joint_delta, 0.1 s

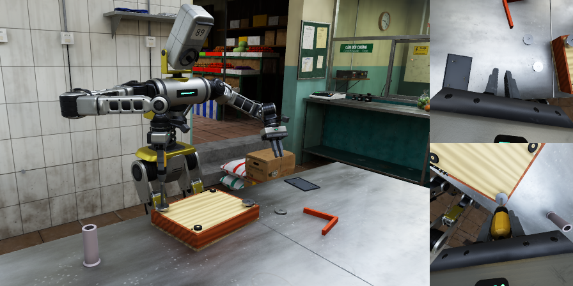R joints 84 77 -82 123 -90 92 1, 353 -316 224, 0 0 -100, 71 -70 0, 31. L joints 27 61 -33 125 -126 76 27, 440 247 174, 47 -17 -87, -34 -94 0, 15. Torso joints 434. Base. Camera 1262 -963 587, -69 68 -25, 70 71 2

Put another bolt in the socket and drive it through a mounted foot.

R497501498498501495498469 L501499500500500501500500 B500500500
